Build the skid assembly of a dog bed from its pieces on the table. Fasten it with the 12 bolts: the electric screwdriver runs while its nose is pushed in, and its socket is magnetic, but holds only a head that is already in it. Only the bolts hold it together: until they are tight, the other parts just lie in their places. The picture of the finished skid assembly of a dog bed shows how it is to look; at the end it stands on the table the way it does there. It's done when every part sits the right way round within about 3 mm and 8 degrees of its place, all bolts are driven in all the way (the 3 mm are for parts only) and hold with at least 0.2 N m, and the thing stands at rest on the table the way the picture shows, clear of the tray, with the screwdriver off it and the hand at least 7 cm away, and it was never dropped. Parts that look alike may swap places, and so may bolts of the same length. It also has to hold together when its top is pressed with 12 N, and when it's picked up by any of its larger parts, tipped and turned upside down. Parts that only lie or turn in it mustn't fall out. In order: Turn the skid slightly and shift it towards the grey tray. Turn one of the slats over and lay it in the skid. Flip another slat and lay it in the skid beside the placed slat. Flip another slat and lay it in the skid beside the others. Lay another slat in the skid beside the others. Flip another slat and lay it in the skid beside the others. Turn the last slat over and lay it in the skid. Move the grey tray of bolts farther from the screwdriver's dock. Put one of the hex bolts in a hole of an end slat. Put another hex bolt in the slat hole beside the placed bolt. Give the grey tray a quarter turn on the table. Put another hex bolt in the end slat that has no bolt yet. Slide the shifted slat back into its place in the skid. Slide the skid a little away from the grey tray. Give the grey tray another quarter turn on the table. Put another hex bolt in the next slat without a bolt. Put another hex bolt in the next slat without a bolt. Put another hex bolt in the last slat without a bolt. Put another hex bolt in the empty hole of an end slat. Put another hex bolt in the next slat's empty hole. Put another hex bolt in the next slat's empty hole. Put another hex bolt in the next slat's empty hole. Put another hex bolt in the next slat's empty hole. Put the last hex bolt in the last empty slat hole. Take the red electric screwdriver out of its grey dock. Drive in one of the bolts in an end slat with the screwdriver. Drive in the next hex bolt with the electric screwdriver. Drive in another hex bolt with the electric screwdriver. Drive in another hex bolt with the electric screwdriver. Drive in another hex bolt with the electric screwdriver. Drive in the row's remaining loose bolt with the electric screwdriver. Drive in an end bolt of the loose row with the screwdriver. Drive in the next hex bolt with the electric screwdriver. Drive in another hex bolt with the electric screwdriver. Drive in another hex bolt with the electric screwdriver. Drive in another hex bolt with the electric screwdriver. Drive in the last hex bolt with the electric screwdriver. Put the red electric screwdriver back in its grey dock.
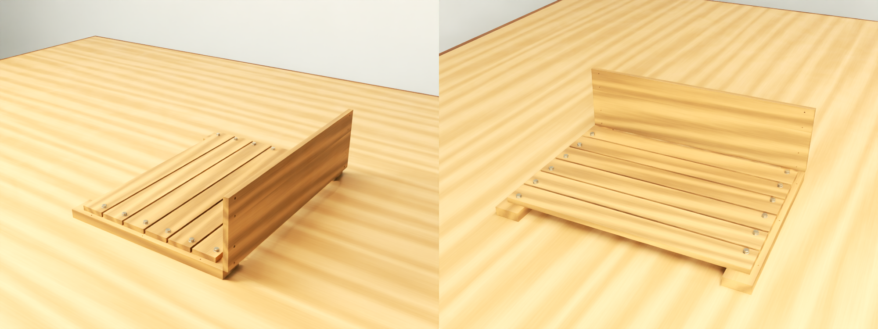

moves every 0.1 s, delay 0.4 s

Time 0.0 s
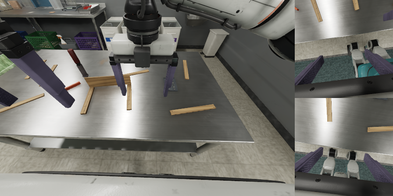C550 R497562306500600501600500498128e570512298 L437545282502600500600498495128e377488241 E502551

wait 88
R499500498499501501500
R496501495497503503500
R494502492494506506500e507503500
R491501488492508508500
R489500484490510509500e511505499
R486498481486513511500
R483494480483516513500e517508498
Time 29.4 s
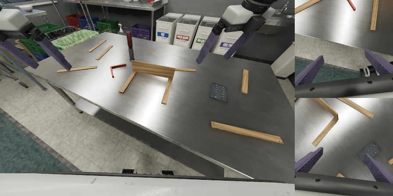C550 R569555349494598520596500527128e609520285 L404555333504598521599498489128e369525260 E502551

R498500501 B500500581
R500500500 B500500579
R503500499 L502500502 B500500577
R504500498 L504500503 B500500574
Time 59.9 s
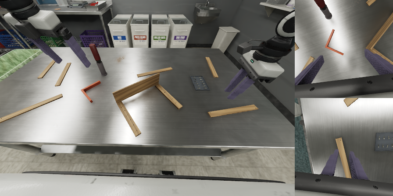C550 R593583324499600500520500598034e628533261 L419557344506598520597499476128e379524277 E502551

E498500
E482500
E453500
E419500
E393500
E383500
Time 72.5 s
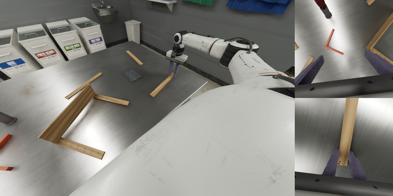C550 R548619404500600500422500562030e581542336 L365558263491598519589499546128e379525186 E460551

R471471477485511503500
R465475471482513504500
R461479467481513504500e475495508
R459482466481513504500
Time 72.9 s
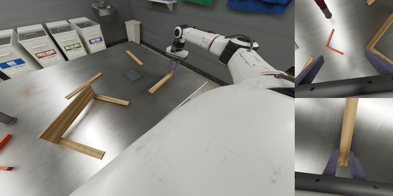C550 R544609401498600492425504566030e577540338 L365558263491598519589499546128e379525186 E460551

R459483465481513504500 L501499500501500499460
R459485464481512505500 L503496503503501497460
R459485465482512505500 L508492508507503494460
R459485466482512505500e496507501 L514491516513505490500
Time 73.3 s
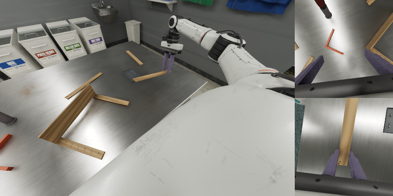C550 R528599387488594468439519577030e566539341 L365558263491598519589499546128e379525186 E460551

R458486466482512505500 L520492522518507486500
R458485467483512505500 L525495526520508482460e500514486
R458484467483511505500 L530499529522508480462
R457486467483511506500 L532504531522508479500
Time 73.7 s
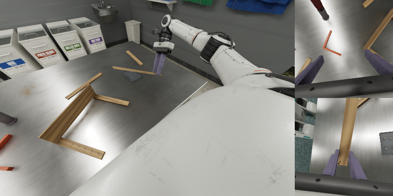C550 R509592371474581447452537580030e562541342 L368556266499596527590489543120e379527185 E460551

R457488467483511506500 L532507531521509478500
R458487468483511505500 L532508531520509477500
R458486468483511505500 L534509531520509477500
R458487468483510506500 L534510530519508476500
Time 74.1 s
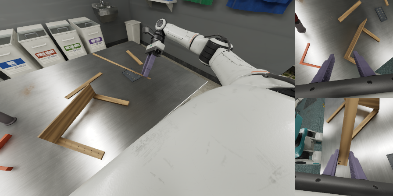C550 R491585356459563434463555575030e563545341 L380555278528580553586454523051e379534180 E460551

R459487469483510506500e503515496 L534510530518508476500e506537516
R459487469483510505500 L534510530516508476500
R459488469483510505500e499525492 L533509529514507478500
R458487469483510505500e495535488 L531507527511505484500e517539530
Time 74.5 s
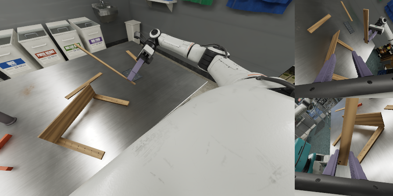C550 R472579341444541428470570564030e564552339 L395558293559546566565424494051e380548182 E460551

R459487470484510505500e492536486 L529505525507503489500e518535528
R462488472487509504500e490531487 L526503523503501494500
R468489477490507503500e488526488 L523501520
R477492484494504502500 L521499517500500500500
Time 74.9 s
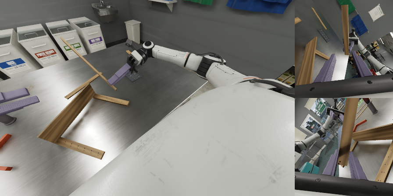C550 R453573327432518429472583548030e563563336 L410562306576507565534411469051e386565195 E460551

R486496490497502501500 L517500514
R494499495 L512500510
L507499506
R500500500 L504500503
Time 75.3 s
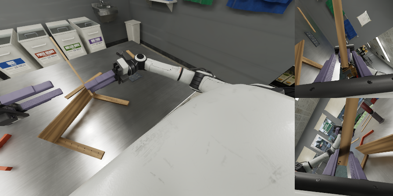C550 R438567315424502436473590534030e558573332 L421563316578498563526410464051e390571203 E460551

R500500501
hold
hold
hold
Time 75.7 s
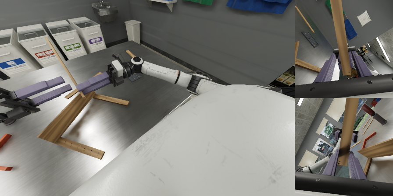C550 R435567313423500436473590533030e557574331 L426563320578498563526410464051e391572205 E460551

E512500
E538500
E572500
E600500
E616500
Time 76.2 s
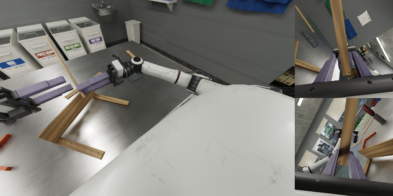C550 R436567314422500437473590534030e558574331 L427563320578498562526410464051e391572206 E461551

E613500
E593500
E559500
hold
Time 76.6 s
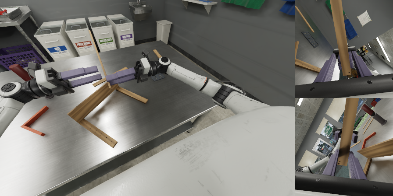C550 R471567332405500470487590541030e590574302 L465563341596498529511410457051e389572248 E483551

hold
hold
hold
hold
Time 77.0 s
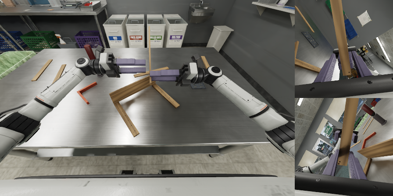C550 R505567336400500502501590543030e608574270 L501563346600498497497410456051e400572282 E501551

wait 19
L501500500
L502499500
L505499500
L507500500
L508500500
L507500500
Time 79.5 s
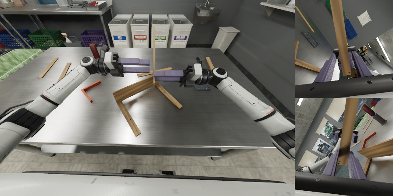C550 R506567335400500503502590543030e609574269 L503563346600498496496410456051e401572284 E502551

L506500500
L504500500
L502500500
hold
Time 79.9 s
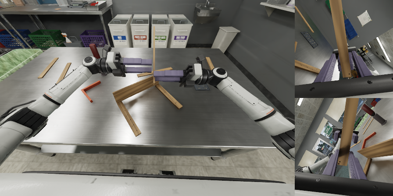C550 R506567335400500503502590543030e609574269 L506563346600498496496410456051e403572285 E502551

L500500500500500500475
hold
hold
hold
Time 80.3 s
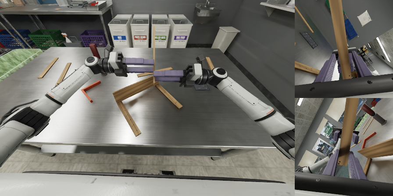C550 R506567335400500503502590543030e609574269 L508563346600498496496410456051e403572285 E502551

hold
hold
hold
L500500500500500500494
hold
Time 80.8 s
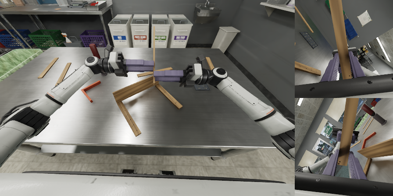C550 R506567335400500503502590543030e609574269 L507563346600498496496410456030e403572285 E502551

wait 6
R500500500500501501516
hold
R500500500500500500500
hold
R500500500
hold
R501500500500500500510
R504500500
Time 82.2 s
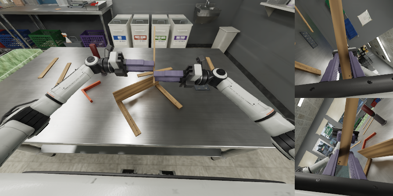C550 R506567335400500504502590543046e609574268 L508563346600498496496410456030e403572285 E502551

R509500500
R518500500500501498500 L498502499501501504500
R526500500501501496500 L496504497501502508500
R534500500502503491500 L493507495502504514500
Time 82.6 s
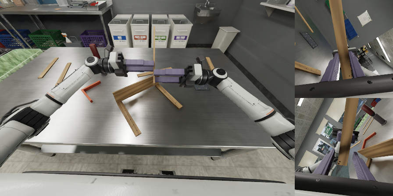C550 R506567335400500504501590543056e609574268 L507563346600498496496410456030e403572285 E502551

R541499501502505485500 L490511493503506520500
R544497502502506479500e529461487 L487514491504507526500
R545496503502507474500 L487517490505507529500
R545495504501507472500 L486519491506508529500
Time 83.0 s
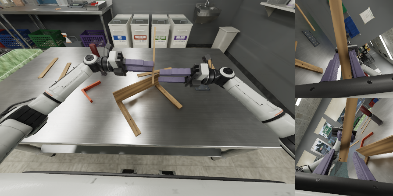C550 R515567335400505505507590544056e615570264 L506564345600507494503411455030e401567287 E502551

R545495504500508472500 L485520491507508529500
R545494504499508472500 L485520492508508529500
R545493504499508472500 L485520492509508528500
R544493504498508472500 L485522493510508528500
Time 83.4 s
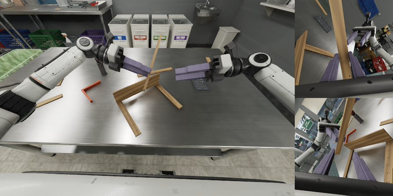C550 R535566337409538516541580544056e626553259 L500571342588545486532421447030e400553292 E502551

R544494503497508472500 L484523494511508528500
R544494503496508472500 L484525495511507528500e515479509
R543493502495508472500e490477519 L484527497512507527500
R539493502494507474500 L483530499512508525500
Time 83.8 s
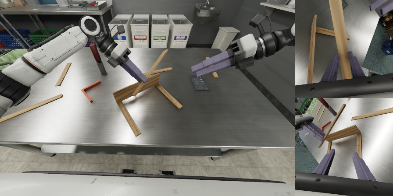C550 R556563338435572525575555535056e628541260 L492580338558580485554448433030e405541297 E502551

R533494501495506478500 L483533501512507523500
R525499500496504484500 L485537502510506519500
R516499500497503489500e495489506 L488534503508505514500
R508499500498501494500 L492527503505502508500
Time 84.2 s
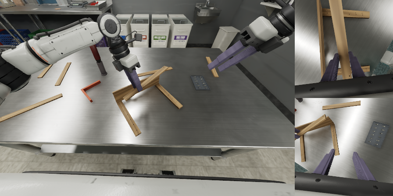C550 R575560339474593526595521522056e624532267 L484592337519598497559486421030e412534301 E502551

L496518503502501503500
L498509502
L499503500500500500500
hold
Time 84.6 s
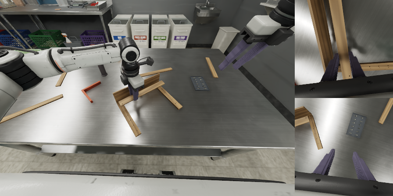C550 R585559339496598522599500515056e622528270 L478607338493599510553513416030e416537302 E502551

L500499500
hold
hold
hold
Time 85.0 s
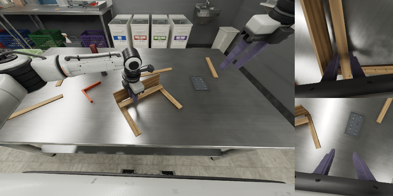C550 R586559339497598521599500515056e622528270 L477610339491599511552514416030e417538302 E502551

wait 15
L499501502
L499503504
L498506506
L498507507
L498506505
L499504503
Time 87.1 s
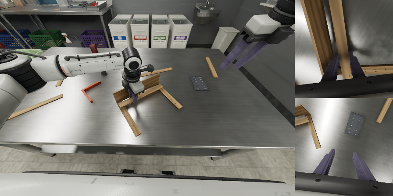C550 R586559339497598521599500515056e622528270 L477610340491599511552514416030e417538302 E502551

L500502501
hold
hold
hold
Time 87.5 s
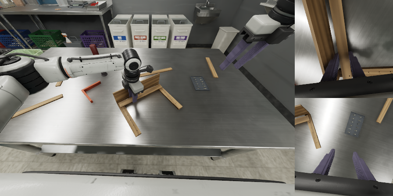C550 R586559339497598521599500515056e622528270 L476613342491599511552514416030e417539302 E502551

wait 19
L500501500
L500502501
L500503501
L500503500
L500502499
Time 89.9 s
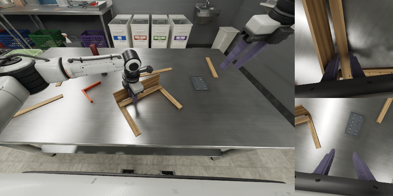C550 R586559339497598521599500515056e622528270 L476613342491599511552514416030e417540302 E502551

L500502499
hold
L500501500500500501515
L500501500500500501505
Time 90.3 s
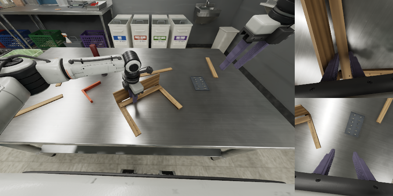C550 R586559339497598521599500515056e622528270 L476614342492599512553514416030e417540302 E502551

hold
hold
hold
hold
L500497500
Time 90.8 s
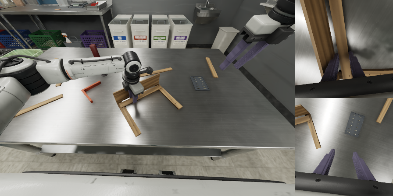C550 R586559339497598521599500515056e622528270 L476615342491599512553515416030e417540302 E502551

L501490499
L503481497500501499500
L504472497500501496500
L505466497501500494500
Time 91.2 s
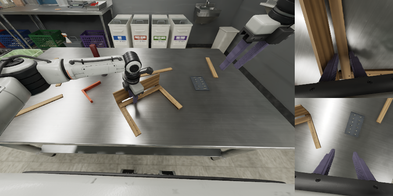C550 R586559339497598521599500515056e622528270 L476615342491599512553515416035e417540302 E502551

L506463497502501492500
L506465497502501491500
L504472498501501493500
L503481499500501496500
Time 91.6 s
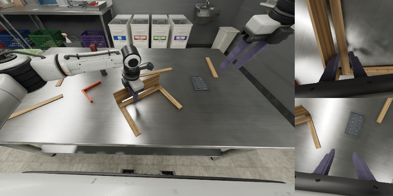C550 R586559339497598521599500515056e622528270 L478605341495599512552513416035e414536302 E502551

L502491500500500498500
L500498500
hold
hold
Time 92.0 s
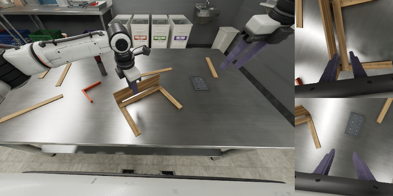C550 R586559339497598521599500515056e622528270 L480591340506599515552509415035e410532300 E502551

hold
hold
hold
hold
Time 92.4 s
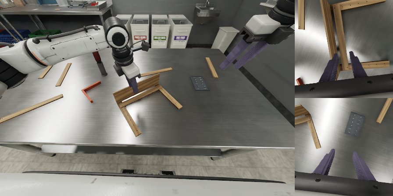C550 R586559339497598521599500515056e622528270 L480590340507599515553509415035e409532300 E502551

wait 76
L498499500500499500521
L494496500499494500500
L486492500498488500500e495492497
Re500499500 L474489500497478501500
L464488500496470501500e484493492
L456490499495465500500
L451496499495462499500
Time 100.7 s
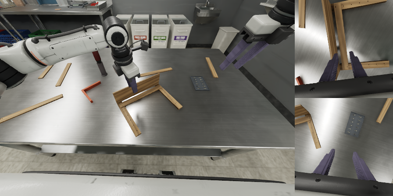C550 R586558339497598521599500515056e622528270 L478588340506599514558508419035e408530299 E502551

L450497501496462499500
L449501500496463499500
L449502500497464499500e474500481
L450502501498465499500
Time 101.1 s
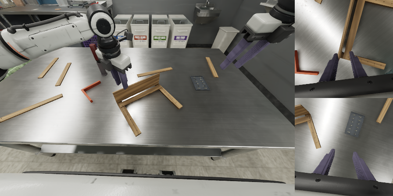C550 R586558339497598521599500515056e622527270 L461583339501600509589504454048e399528294 E502551

L450503501499466499500
L450506500499466499500
L450505500499466499500
L449505499499467499500
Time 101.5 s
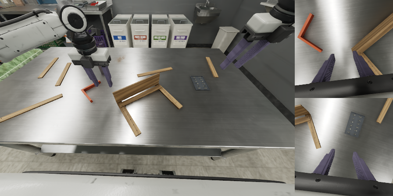C550 R586559339497598521599500515056e622527270 L440585338499600504600501509056e387530286 E502551

L450506500500467499500
L450507501500467499500
L450508501500467500500
L450509501500467500500
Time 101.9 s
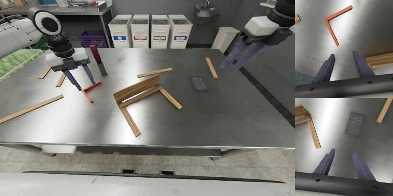C550 R586560339497598521599500515056e622528270 L418587338500600502581499559056e378532276 E502551

L451509501500468500500e493499488
Re499502501 L450509501500468500500
L450511501501467501500e496501493
Re499502501 L451512502501467501500
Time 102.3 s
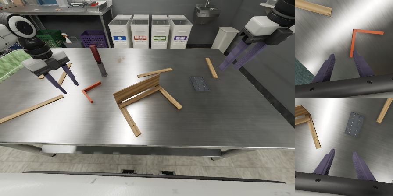C550 R586560339497598521599500515056e622528270 L397591339500600501541499591056e373534269 E502551

L452513502501467500500e500500500
Re499503501 L454517501500468500500
L459518501500473501500e504502507
L467520500500479501500
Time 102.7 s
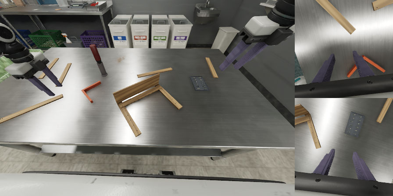C550 R586560339497598521599500515056e622528270 L375596340500600502491498600056e372536266 E502551

L478514501501487501500
L487511501500494501500
L495505502500498501500
hold
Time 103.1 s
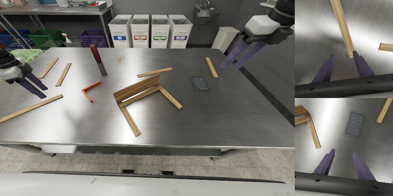C550 R586559339497598521599500515056e622527270 L356602341500600501448499586056e373536269 E502551

hold
hold
hold
hold
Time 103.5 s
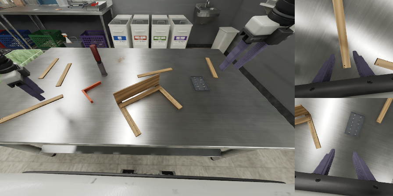C550 R586559339497598521599500515056e622527270 L351606342499600501440499580056e374537271 E502551

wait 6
L501501500500500500494
L503503502
L506507505
L510512509500500500504
L512515512
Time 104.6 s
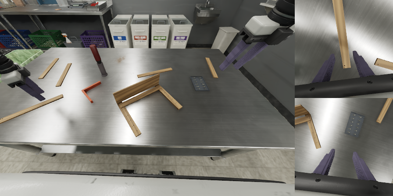C550 R586559339497598521599500515056e622527270 L351606342499600501441498581056e374537271 E502551

L511518511
L509519508500501500500
L505517505
L502513502
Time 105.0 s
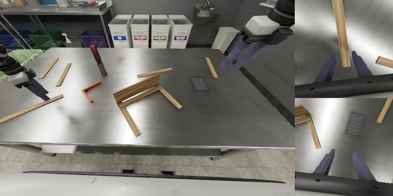C550 R586559339497598521599500515056e622527270 L355611345499600501441498581050e377539274 E502551

L500508500
L500504500
hold
hold
